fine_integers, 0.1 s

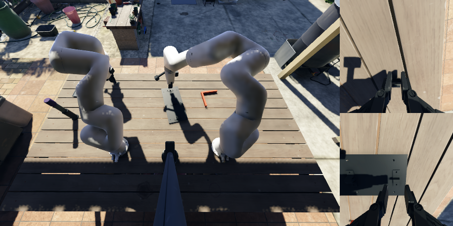R 512 2 87, 0 0 -100, 98 21 0, 34. L 601 479 43, 0 0 -100, 97 -24 0, 18. Camera -97 0 788, 46 0 -89, 0 -100 0
51238,208,8681,-19660,-24441,-33,3430,60085,47876,4304,24747,19344,11,1829

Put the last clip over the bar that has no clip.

51370,-26,9279,-19535,-24068,-93,3404,60087,47972,5004,24748,19344,16,3
